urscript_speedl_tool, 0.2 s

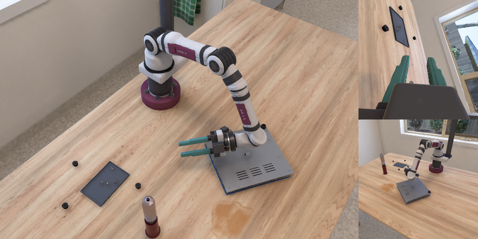R 22 874 587, -98 17 -8, -18 -85 49, 29. Camera 986, 1 77 63, 100 -1 0

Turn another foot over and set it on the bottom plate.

speedl(in_tool([0.042, -0.037, 0.127, -0.03, -0.57, 0.85]), a=5)
rq_move(162)
